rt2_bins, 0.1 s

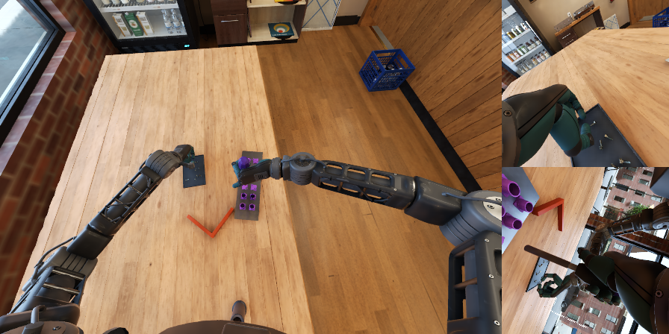R 463 94 193, 59 75 -29, -78 62 0, 0, tips 65 95 79, 21 29 72, 5 27 64, -12 30 64. L 529 306 16, 2 -9 -100, -98 -18 0, 3, tips 18 -34 107, 18 -60 108, 6 -43 74, -10 -40 66. Base. Head 7 66. Camera 219 7 707, 41 5 -91, 12 -99 0

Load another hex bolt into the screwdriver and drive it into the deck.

0 128 128 128 128 128 128 255 128 128 128 128 128 128 128 128 128 128 128 128 129 127 127 128 128 127 248 128 128 128 128 128 128 128 128 128 128 128 128 128 128 128 128 128
